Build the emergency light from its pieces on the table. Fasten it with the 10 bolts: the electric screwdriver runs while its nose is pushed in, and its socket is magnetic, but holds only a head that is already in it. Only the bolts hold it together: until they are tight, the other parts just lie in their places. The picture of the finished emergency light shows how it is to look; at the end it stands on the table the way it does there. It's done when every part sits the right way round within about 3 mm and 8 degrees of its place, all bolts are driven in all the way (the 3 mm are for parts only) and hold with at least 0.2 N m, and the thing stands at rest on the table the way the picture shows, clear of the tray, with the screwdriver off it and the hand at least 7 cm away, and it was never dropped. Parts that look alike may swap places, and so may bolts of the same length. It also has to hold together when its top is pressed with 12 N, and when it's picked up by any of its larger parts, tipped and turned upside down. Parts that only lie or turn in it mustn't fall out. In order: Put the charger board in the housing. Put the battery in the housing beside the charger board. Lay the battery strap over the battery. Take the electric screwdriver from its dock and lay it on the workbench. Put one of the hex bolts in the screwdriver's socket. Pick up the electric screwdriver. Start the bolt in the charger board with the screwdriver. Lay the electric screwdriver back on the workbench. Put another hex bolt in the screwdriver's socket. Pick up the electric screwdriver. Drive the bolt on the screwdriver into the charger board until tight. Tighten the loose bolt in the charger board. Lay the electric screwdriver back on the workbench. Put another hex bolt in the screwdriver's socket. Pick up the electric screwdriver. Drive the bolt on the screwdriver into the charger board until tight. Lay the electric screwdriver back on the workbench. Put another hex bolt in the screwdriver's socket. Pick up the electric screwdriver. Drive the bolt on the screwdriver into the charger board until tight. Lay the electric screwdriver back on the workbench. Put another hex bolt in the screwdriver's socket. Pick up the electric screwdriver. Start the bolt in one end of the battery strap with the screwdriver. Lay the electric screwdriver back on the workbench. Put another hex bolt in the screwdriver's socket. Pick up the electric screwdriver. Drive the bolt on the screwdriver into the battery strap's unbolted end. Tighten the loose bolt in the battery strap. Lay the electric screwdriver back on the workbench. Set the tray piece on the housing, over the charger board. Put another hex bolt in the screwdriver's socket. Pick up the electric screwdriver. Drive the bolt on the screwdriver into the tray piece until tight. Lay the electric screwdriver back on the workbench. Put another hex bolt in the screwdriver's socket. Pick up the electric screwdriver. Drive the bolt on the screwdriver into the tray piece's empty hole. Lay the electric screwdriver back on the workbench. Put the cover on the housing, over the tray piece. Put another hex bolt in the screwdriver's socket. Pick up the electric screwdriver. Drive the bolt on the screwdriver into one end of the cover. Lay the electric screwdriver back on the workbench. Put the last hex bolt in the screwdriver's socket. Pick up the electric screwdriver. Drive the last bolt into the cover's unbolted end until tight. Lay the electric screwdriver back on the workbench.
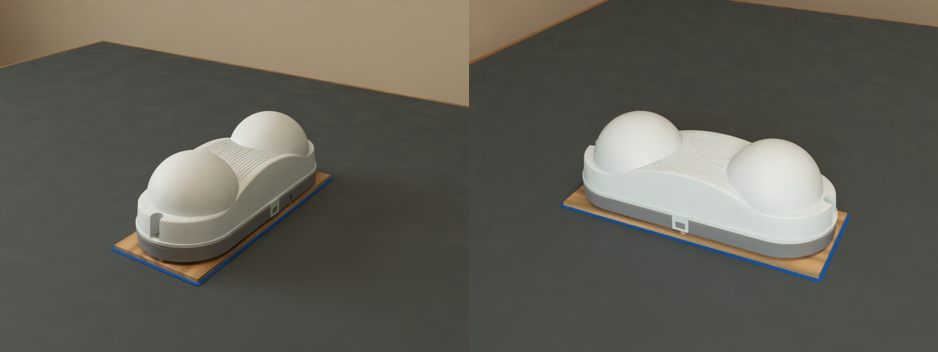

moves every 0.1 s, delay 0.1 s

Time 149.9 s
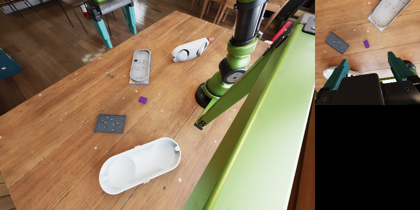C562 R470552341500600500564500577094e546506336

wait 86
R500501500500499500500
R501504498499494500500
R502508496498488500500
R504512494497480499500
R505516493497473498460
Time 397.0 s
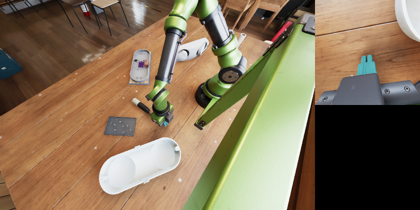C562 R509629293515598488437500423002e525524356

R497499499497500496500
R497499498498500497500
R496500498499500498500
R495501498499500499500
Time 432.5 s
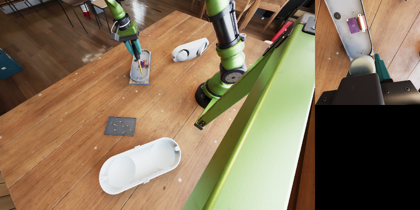C562 R473592375523597500597477495034e529517345

R507513456477486494500
R507514456477486494500
R507515456477486495500
R507516456477486495500
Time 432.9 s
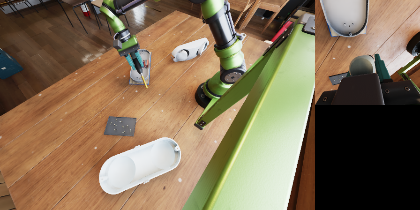C562 R476598355534590473593473526034e526520348

R508516457478486495500
R507516458478486495500
R506517458477486495500
R506517459478487495500
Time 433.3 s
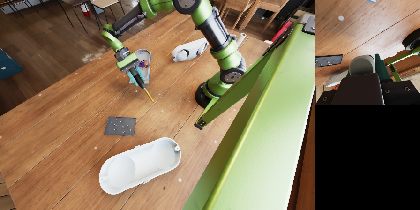C562 R479606336549574453582480554034e520527350

R507517460479487495500
R507517465481489496500
R506517472485491497500
R504518481489493498500
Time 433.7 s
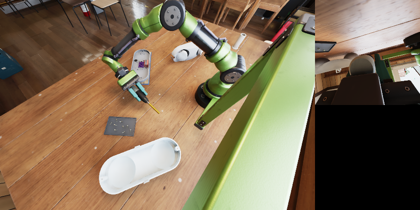C562 R482614319563554444569494572034e512538351

R502519488493496498500
R501520494497498499500
R501521497499499500500
R500520499
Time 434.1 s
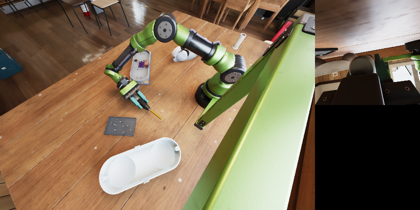C562 R483622314568547443564500577034e507548351

R499515499
R500510500
R500505501
R500502501
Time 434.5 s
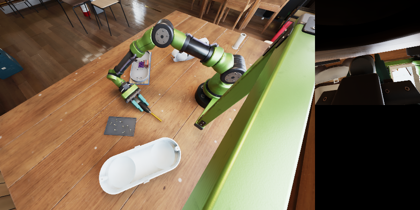C562 R483629314568547443564500577034e505552350

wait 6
R500501500500500500514
hold
hold
hold
hold
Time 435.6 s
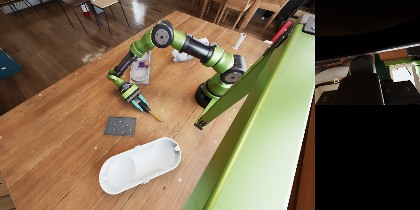C562 R483629314568547443564500576035e505553351

R500500500
hold
hold
hold
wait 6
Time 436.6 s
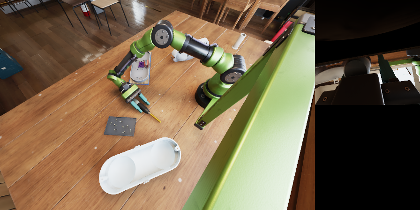C562 R483629314568547443564500576048e504553351

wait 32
R499500500
R498499501
R496497503
R494495506
R492494507
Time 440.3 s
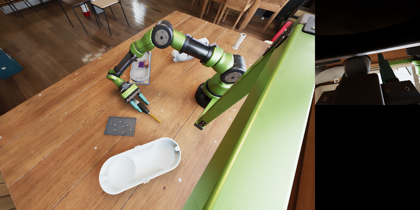C562 R482628315568547443564500576048e504554351

R491493507500500501500
R491491506499499501500
R491487504498497503500
R493484501497493505500
